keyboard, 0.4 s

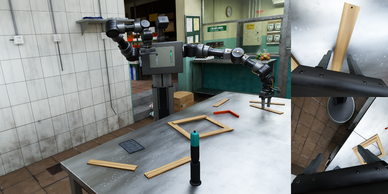R 12 177 1650, 0 100 0, 100 0 -2, 110. L 896 561 1619, 0 100 0, -91 0 -42, 50. Base. Camera 588, -2 25 97, 100 7 0

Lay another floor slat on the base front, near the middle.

L> f7 s1
